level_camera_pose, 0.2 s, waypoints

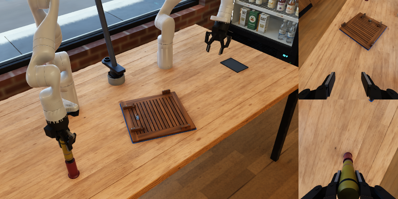R -354 830 826, 1 100 0, 85 -1 -53, 33. L 313 780 1436, -27 86 -44, -84 0 54, 60. Camera 1770, -2 61 80, 100 4 0
R411708457501600500585499447033 L578695609473586456416500554060

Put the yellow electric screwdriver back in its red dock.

R411708457501600500585499447060
